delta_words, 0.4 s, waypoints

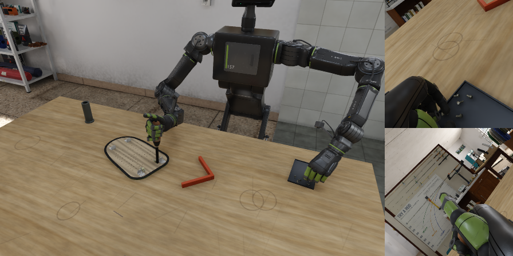R -122 532 801, 24 -9 -97, -96 -16 -23, 0, tips 67 95 79, 21 33 69, 6 30 61, -11 28 62, -29 44 74. L 448 710 757, -10 99 12, 79 0 62, 3, tips 18 -34 106, 18 -60 108, 6 -43 74, -10 -40 66, -21 -39 60. Base. Camera 728, 0 54 84, 100 0 0

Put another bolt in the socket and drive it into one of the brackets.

R left 1 down 5 near 4 cw 1 tipright 1t498501501i500502497m500503498r499502496l500500498 L left 2 down 1 near 2 tipaway 0 close 1t500499500i500500500m500500500r500500500l500500499 B500500500
